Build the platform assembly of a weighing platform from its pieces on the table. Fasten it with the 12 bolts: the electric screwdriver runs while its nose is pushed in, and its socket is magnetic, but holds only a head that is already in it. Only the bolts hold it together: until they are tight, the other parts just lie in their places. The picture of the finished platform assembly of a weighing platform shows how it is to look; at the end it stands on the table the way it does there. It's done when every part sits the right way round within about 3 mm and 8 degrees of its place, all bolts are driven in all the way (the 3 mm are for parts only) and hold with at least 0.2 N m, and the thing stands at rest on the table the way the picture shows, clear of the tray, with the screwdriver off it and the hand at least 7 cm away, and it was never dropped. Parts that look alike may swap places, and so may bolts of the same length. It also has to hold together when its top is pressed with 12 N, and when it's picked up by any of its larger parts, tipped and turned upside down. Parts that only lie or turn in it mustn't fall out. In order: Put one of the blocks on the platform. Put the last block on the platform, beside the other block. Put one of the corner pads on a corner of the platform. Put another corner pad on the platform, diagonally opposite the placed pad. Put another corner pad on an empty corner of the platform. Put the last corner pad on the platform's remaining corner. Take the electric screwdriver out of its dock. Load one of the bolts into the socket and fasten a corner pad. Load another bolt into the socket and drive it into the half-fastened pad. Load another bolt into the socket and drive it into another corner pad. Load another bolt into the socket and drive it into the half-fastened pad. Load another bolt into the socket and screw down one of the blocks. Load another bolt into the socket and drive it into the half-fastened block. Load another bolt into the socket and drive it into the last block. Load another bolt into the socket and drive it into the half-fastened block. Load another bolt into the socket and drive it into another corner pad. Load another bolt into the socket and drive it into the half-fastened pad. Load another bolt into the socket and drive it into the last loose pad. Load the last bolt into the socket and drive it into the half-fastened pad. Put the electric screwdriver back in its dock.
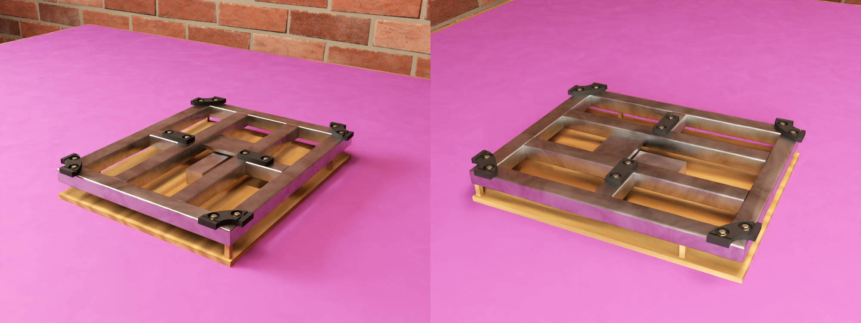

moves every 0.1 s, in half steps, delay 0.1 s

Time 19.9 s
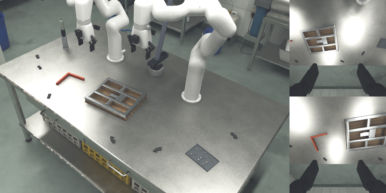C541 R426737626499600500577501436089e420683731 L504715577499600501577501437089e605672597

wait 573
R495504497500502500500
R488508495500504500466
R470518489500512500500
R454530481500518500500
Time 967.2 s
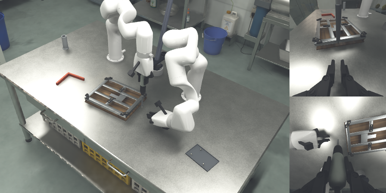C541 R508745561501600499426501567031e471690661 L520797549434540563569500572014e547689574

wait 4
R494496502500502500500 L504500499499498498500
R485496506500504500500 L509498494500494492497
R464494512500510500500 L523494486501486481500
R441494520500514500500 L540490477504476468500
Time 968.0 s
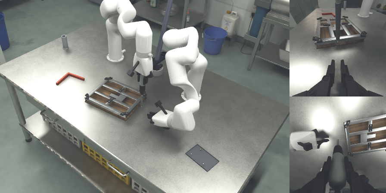C541 R506745561501600499427501568031e470689662 L521797549434542562568498573014e548688575

R424492524500518500500 L554488467503466458500
R416490528500520500500 L560484460502460452500e543454555
R415492530500522500500 L566486458502456452500
R409494532500522500500 L568488460502450452500e559458561
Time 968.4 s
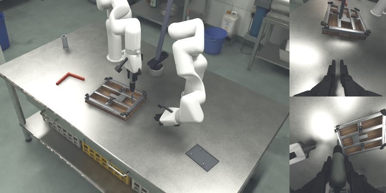C541 R491744566501600499436502577031e464682670 L532794542436560548545479587011e555680584

R409494530500522500500 L570492459502446454500
R407496532502522499500 L567496458502444458500e518482555
R415500530502520499500 L567500458498442461500
R413502531500522500500 L569498455495440464500
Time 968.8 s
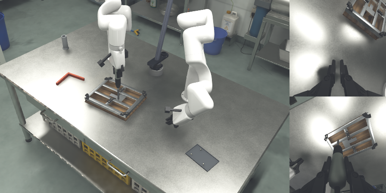C541 R471743573501600499450502587031e459676680 L546792533444579525499469595011e564673596

R414504528500522500500 L568500453492440471500
R412506529500522500500 L569506455493438473500
R413510531501522502500 L571510457490436476500
R411512531501522502500 L572512459486434479500
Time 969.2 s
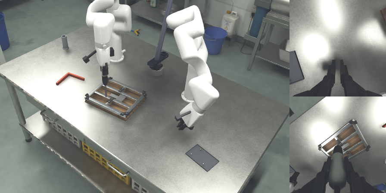C541 R452745580501600499465502594031e457674687 L561792524459591499450478584011e551678604

R418512527500520500500 L572514460485434483500
R424512526500518500500 L568514460482436488500
R442508521500514500500 L565516462481438490500
R462504514500510500500 L557516466481446492500
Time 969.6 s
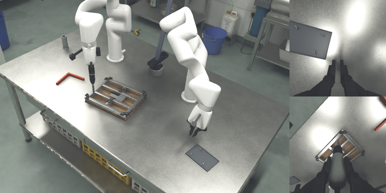C541 R434748586500600499480501598031e455672691 L577795514477594473414493550011e544682605

R483502506 L545514476486458495500
R492498502500502500500 L528508487491474496500
L513504493495488497500
L504502499498496499500
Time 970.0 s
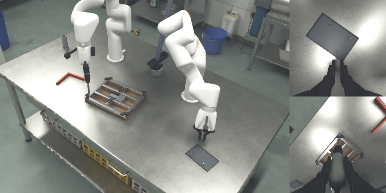C541 R429749588500600498485502599031e454672692 L586797509491591459402500521011e541685600

hold
hold
hold
hold
hold
